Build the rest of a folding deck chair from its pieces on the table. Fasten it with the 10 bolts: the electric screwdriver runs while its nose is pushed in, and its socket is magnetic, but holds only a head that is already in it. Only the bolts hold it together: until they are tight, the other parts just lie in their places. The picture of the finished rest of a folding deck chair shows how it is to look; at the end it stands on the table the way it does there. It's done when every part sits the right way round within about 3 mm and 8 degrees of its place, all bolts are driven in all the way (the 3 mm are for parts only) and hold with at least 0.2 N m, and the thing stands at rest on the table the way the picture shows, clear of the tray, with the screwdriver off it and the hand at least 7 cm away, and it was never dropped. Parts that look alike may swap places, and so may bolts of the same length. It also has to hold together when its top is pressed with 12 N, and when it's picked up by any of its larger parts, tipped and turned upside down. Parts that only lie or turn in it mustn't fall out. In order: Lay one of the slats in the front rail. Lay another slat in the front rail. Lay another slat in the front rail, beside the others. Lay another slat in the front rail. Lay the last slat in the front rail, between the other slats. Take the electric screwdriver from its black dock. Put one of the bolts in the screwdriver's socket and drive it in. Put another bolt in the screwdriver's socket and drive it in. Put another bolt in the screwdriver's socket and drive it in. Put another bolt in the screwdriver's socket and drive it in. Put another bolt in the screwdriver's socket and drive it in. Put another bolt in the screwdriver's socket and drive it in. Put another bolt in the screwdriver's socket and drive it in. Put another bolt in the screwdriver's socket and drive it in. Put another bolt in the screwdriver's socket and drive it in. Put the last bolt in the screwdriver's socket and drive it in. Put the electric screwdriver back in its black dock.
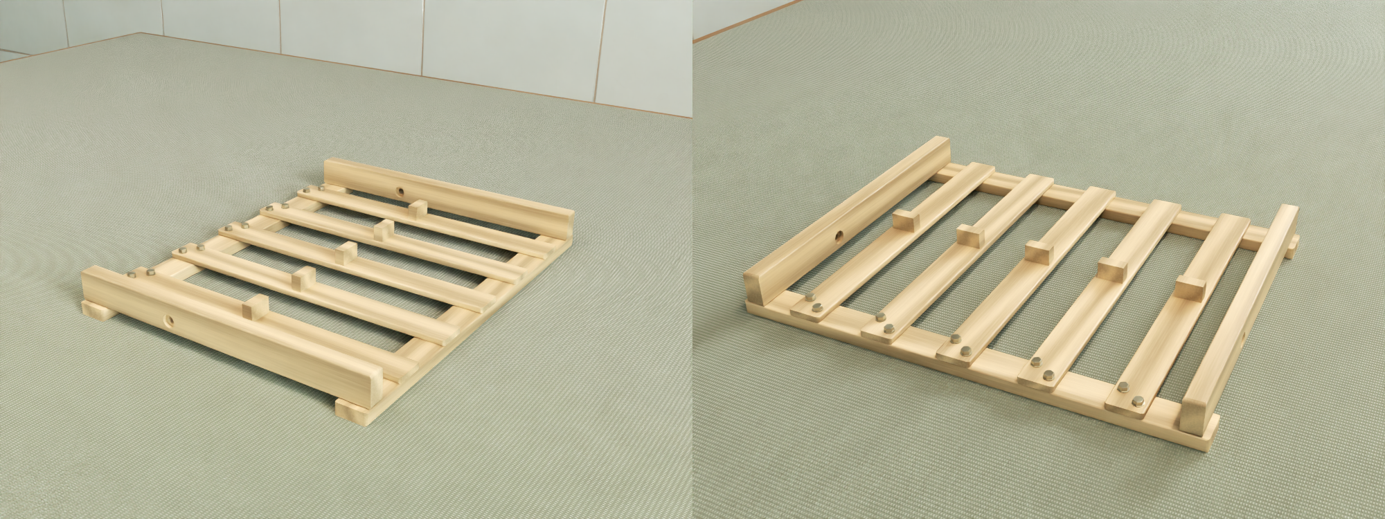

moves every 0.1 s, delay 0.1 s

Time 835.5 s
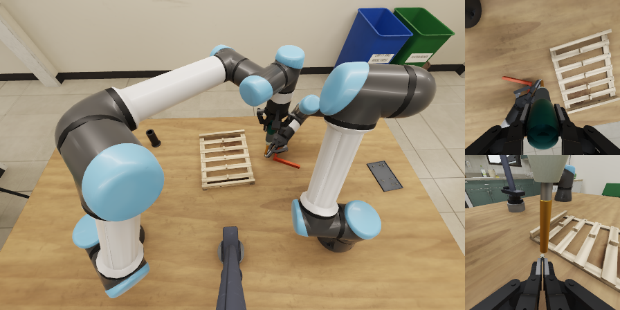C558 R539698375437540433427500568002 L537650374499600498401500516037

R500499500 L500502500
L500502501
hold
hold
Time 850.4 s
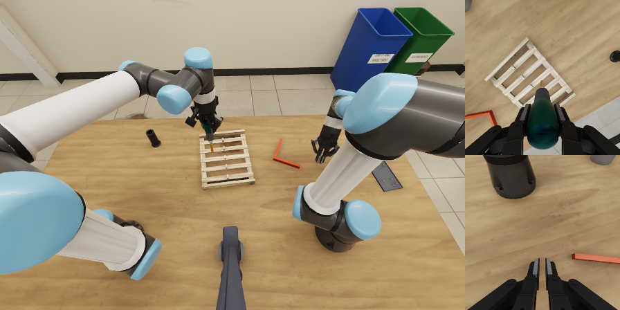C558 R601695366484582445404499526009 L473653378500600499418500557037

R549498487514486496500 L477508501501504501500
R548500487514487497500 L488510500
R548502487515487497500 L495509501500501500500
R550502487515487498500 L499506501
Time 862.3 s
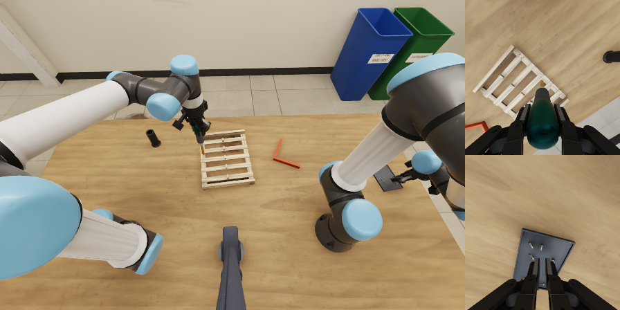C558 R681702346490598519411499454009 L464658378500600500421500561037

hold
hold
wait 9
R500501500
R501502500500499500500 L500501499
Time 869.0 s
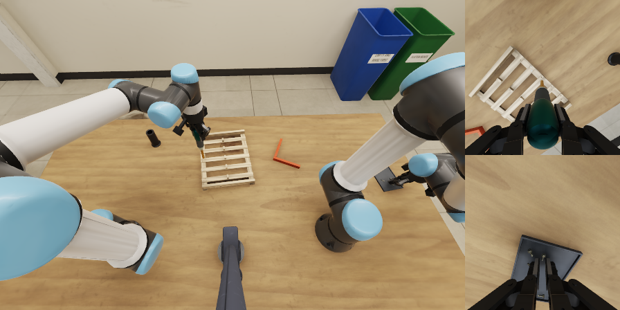C558 R682707346489598518413499450009 L463663377500600500421500561037

hold
L500501500
L500501500
L500501500
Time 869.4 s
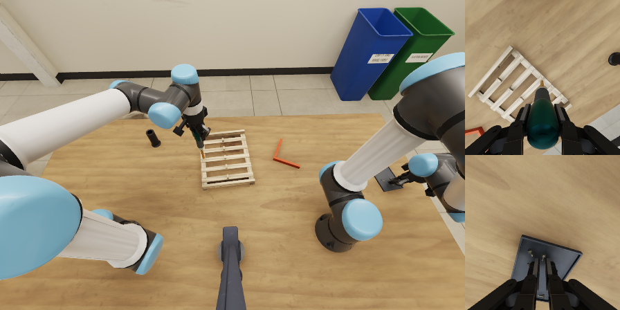C558 R682707346489598518413499450009 L463664377500600500421500561037

L500500500
L500501500
L500501500
L500501500
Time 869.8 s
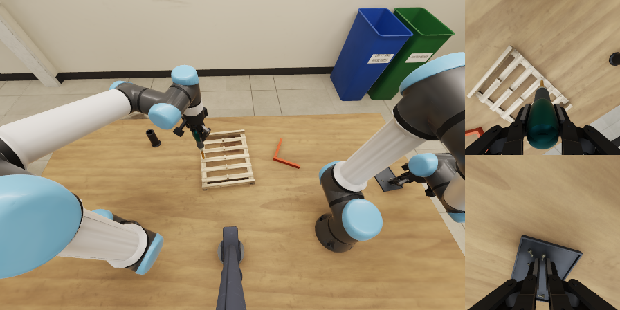C558 R682707346489598518413499450009 L463665377500600500421500561037

L500501500
L500501500
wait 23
L500502500
L500503500
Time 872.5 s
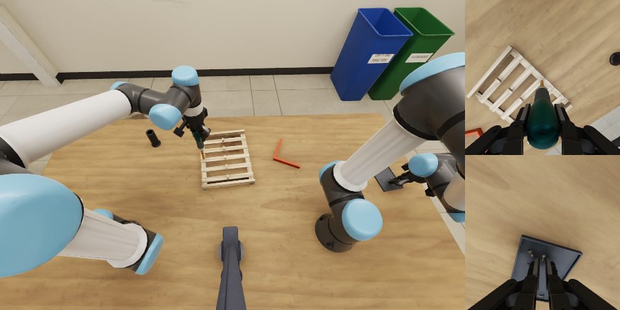C558 R682707346489598519413499450009 L463665377500600500421500561037

L500503500
hold
hold
hold
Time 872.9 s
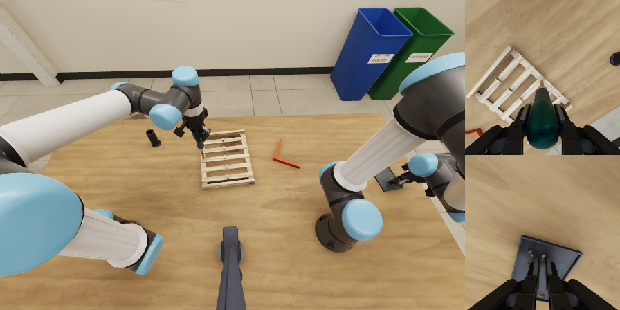C558 R682707346489598519413499450009 L463666377500600500421500561037

hold
hold
L500503500
hold
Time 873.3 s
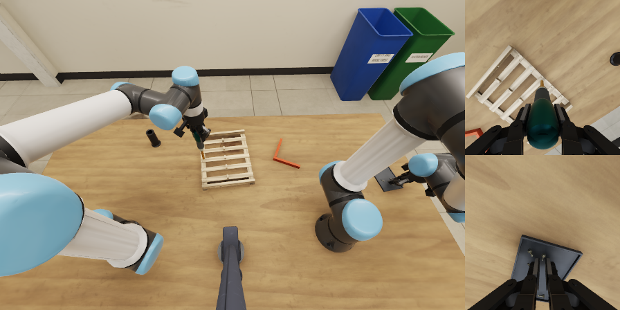C558 R682707346489598519413499450009 L463666377500600500421500561037

hold
R500500500500500500491
hold
L500503500
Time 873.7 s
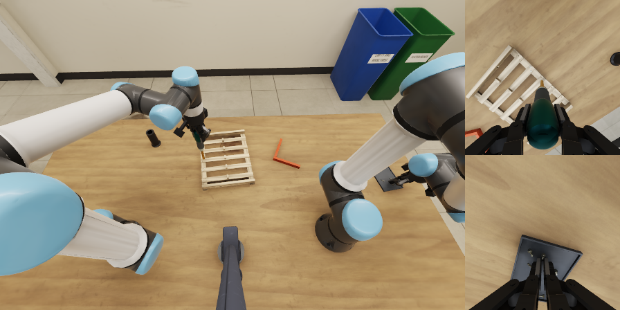C558 R682707346489598519413499450000 L463666377500600500421500561037

hold
hold
L500503499
hold
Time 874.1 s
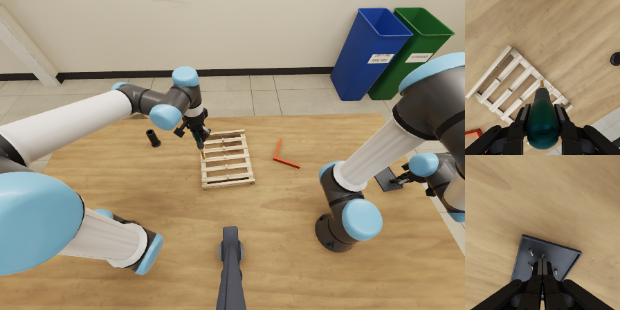C558 R682707346489598518413499450000 L463666377500600500421500561037

L500503500
hold
L500503500
hold
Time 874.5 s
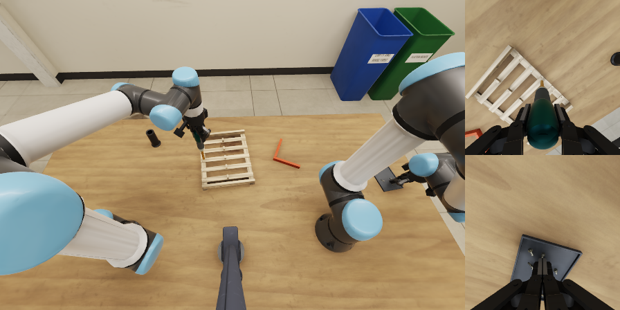C558 R682707346489598518413499450000 L463666377500600500421500561037

L500504500
hold
hold
R500501500
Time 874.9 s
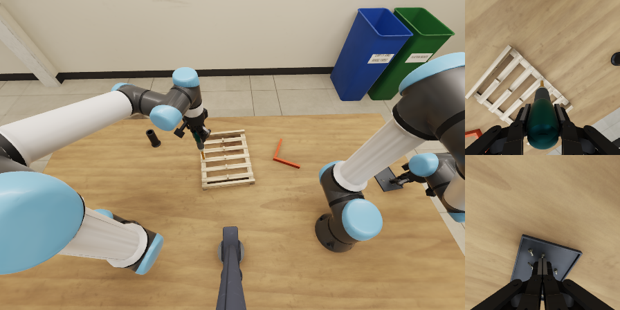C558 R682707346489598518413499450000 L463667377499600500421500561037

R500500500
R500499500
hold
hold
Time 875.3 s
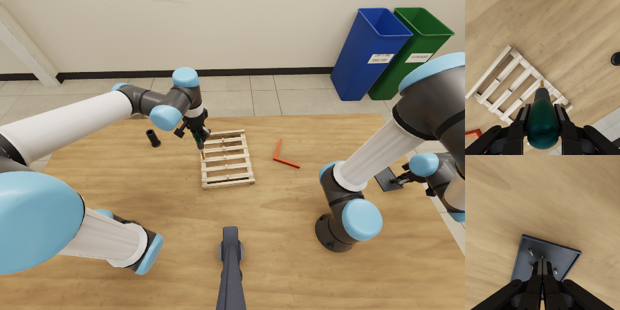C558 R682707346488598518413499450000 L463667377499600500421500561037

hold
hold
hold
hold
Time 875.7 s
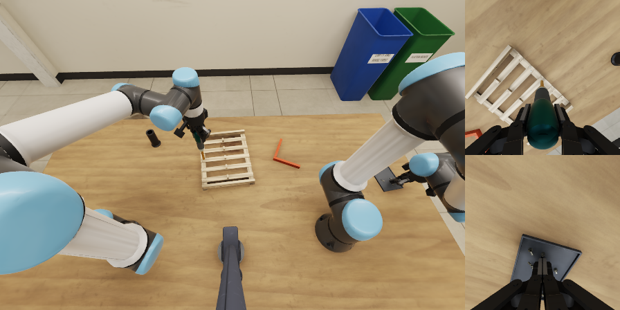C558 R682707346489598519413499450000 L463667377500600500421500561037

hold
hold
hold
hold
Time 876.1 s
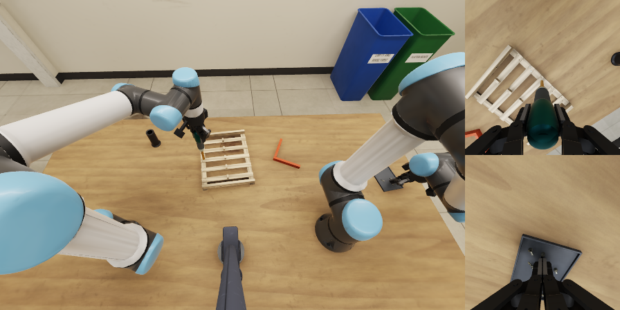C558 R682707346489598519413499450000 L463667377500600500421500561037

L500503500
hold
hold
hold
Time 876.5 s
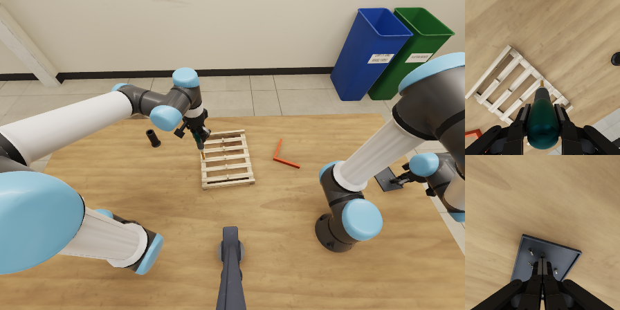C558 R682707346489598519413499450000 L463667377500600500421500561037

hold
L500503500
hold
hold
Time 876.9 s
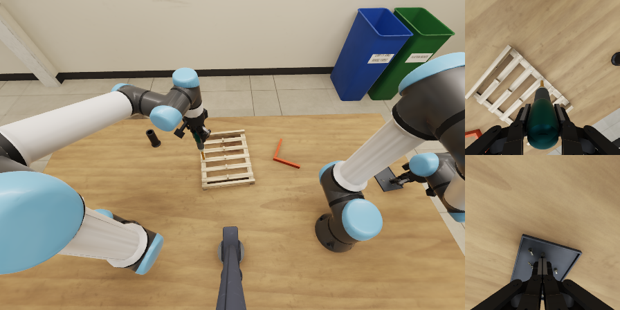C558 R682707346489598519413499450000 L463667377500600500421500561037

hold
L500503500
hold
hold
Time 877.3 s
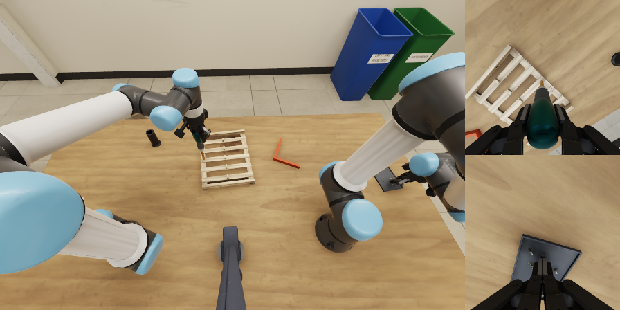C558 R682707346489598519413499450000 L463667377499600500421500561037

L500503500
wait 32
L501501503498500501500
L502499506496500501500
L503500509494500502500
L505501511493500503500
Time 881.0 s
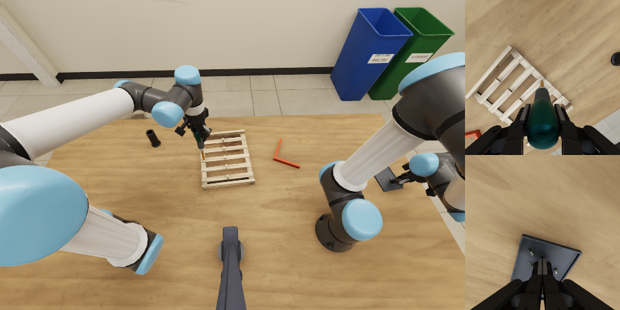C558 R682707346489598518413499450000 L464667378498600496421501561037

L506502514491501504500
L506502515491501504500
L506503516491500504500
L506503516491500504500
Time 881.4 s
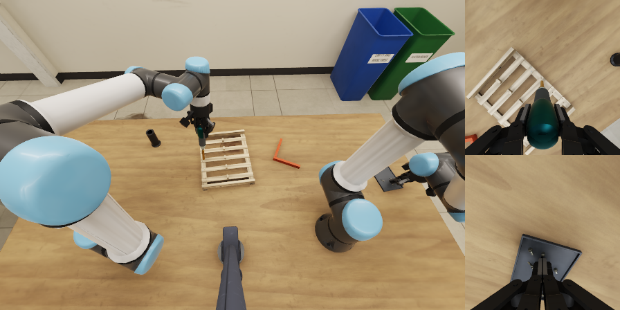C558 R682707346489598518413499450000 L466667383492598483421505561037

L506504515491500504500
L505504513492499503500
L504501510494499502500
L502497506497500501500
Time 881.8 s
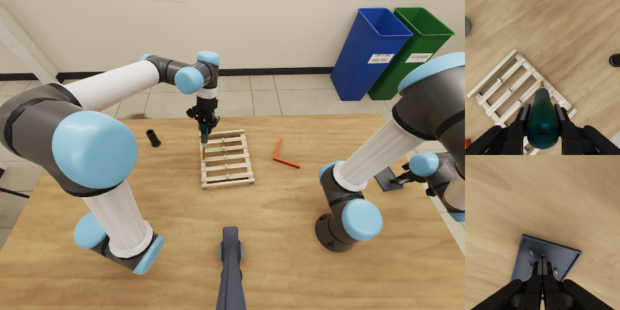C558 R682707346489598518413499450000 L468669390486594469420508560037

L501491503
L500484502
L496476499501500499500
L488471493505500498500
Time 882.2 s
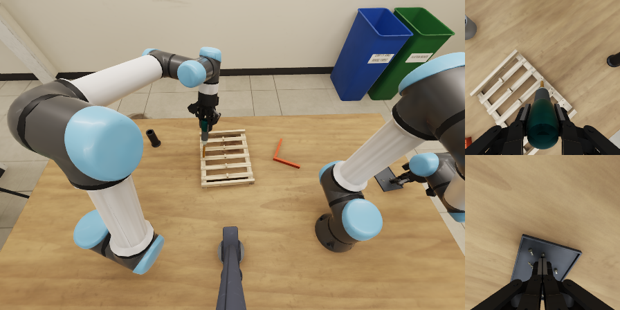C558 R682707346489598518413499450000 L469666391486593467420509560037

L475467484512500495500
L465466477516500493500
L463471477517500493500
L468480480515500495500
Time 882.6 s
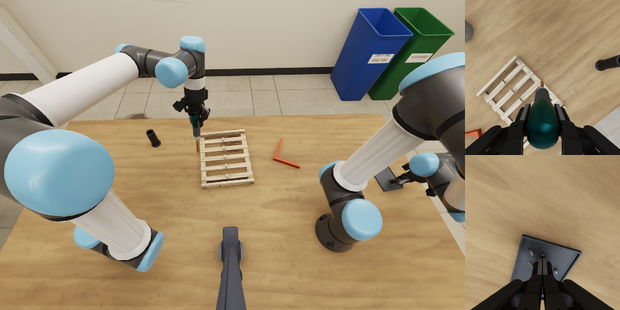C558 R682707346488598519413499450000 L459652385493598482421506561037

L476485484512500496500
L485490489507500498500
L493495494503500499500
L498498498501500500500
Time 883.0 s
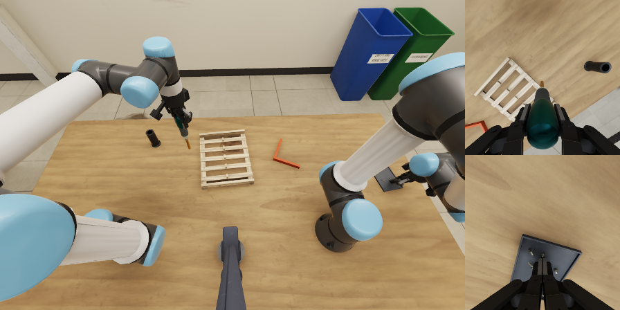C558 R682707346488598519413499450000 L448646378500600500421500561037

hold
hold
hold
hold
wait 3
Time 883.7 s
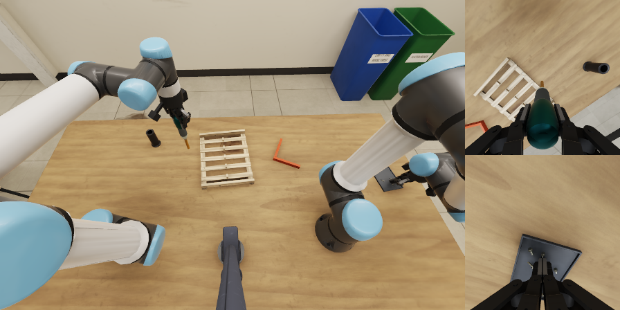C558 R682707346489598518413499450000 L448645378500600500421500561037

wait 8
R500494500
R500486500
R501479500
R500475501500499500514
R493478504502491502509
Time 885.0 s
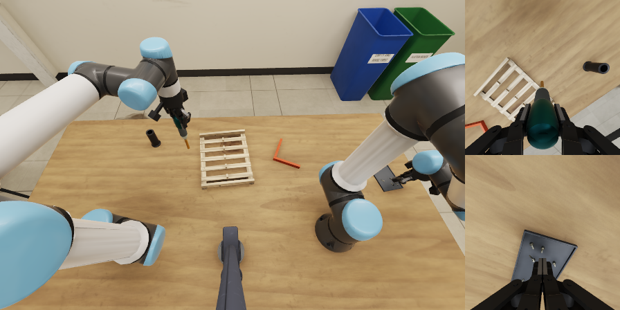C558 R682701346489598519413500450000 L448645378500600500421499561037

R483484509504479504500
R479497510505475504500
R479508509504478504500
R486515505503486503500
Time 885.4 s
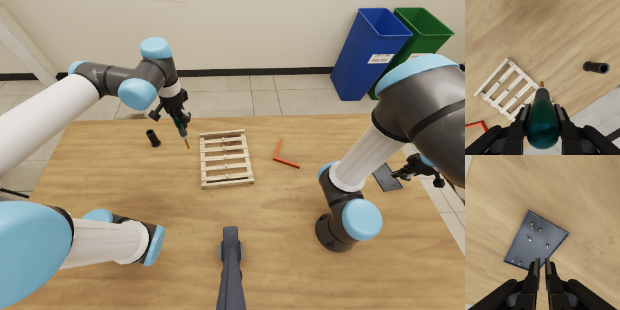C558 R676695349481596520428500431008 L448645378500600500421499561037

R493515502
R498510500
R500504500500500500500
hold
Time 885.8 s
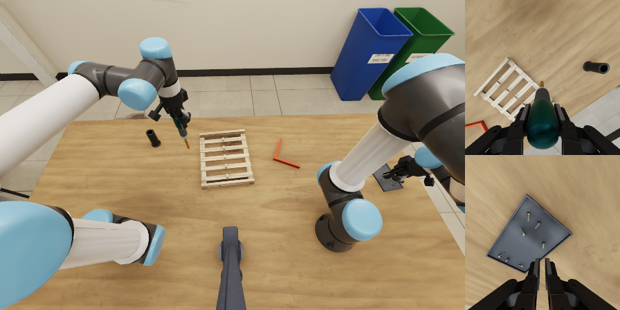C558 R672701350476595519437500422008 L448645378500600500421500561037

hold
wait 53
R500502500500501500500
R500504499500502500500
R499506499500503500500
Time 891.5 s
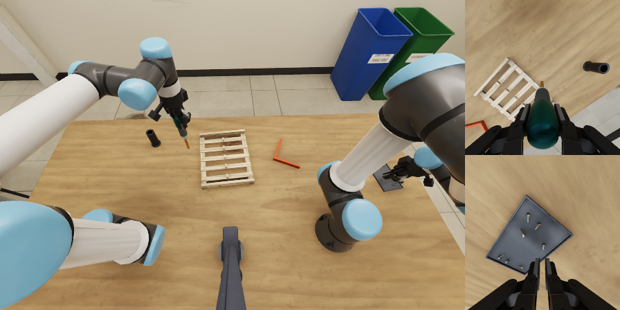C558 R672702350476595519436500423008 L448645378500600500421500561037

R499506499500504500500
R499506499500504500500
R500505500500504500500
R500505500500503500500
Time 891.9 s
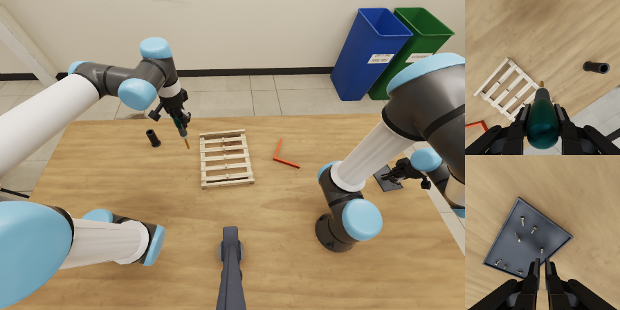C558 R672704350477595521432499427008 L448645378500600500421500561037

R500505500500502500500
R500505499
R500505500
R499505500
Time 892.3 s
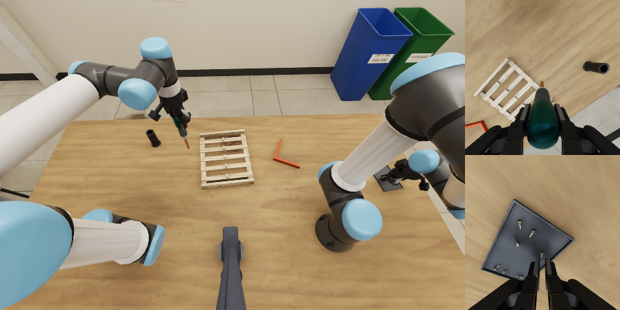C558 R672706350477595521430499428008 L448645378500600500421500561037

R499504501
hold
R501501500
R501501499
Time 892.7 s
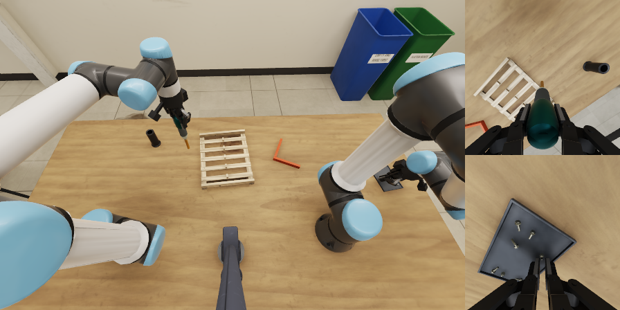C558 R672707350477595521430499428008 L448645378500600500421500561037

R501502500
hold
R500500500
hold
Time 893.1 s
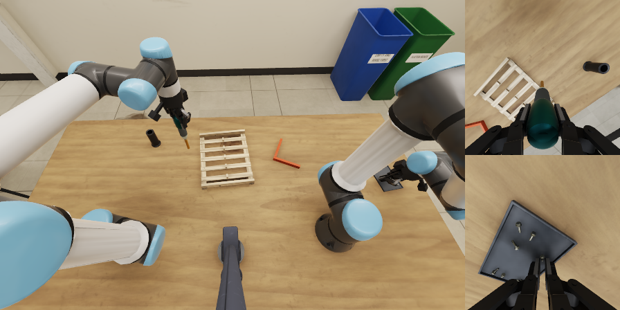C558 R672708350477595521430499428008 L448645378500600500421500561037

hold
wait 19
R500500500500500500492
hold
hold
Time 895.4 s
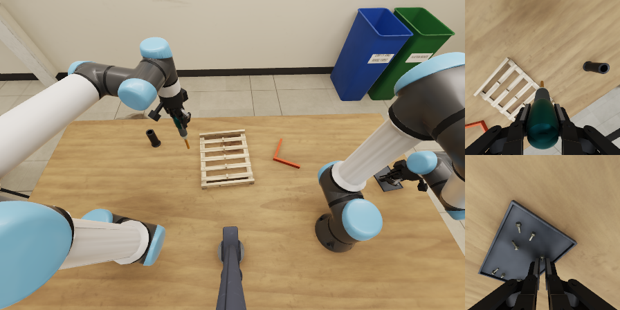C558 R672708350478595521430499428007 L448645378500600500421500561037

hold
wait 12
R500492501
R500483501
R498474501500501499500
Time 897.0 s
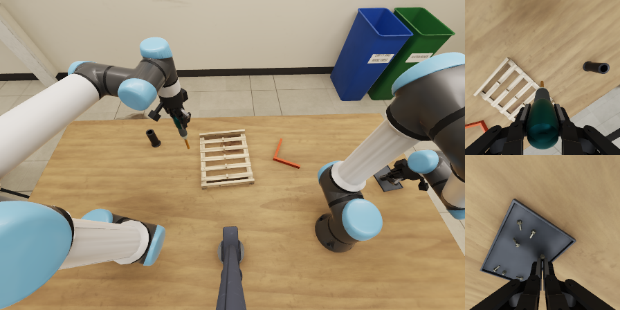C558 R672704350478595521430500428002 L448645378500600500421499561037

R494470501499502499500
R480478503495507496500
R462489506491513493500
R451496508488516491500
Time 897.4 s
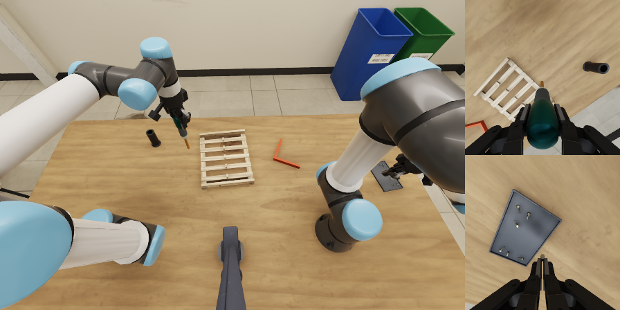C558 R666695351484597518425500434002 L448645378500600500421499561037

R450497509487517491500 L500499500
R450497509486518492500
R450497509486518493500
R448499509486517495500 L500499500
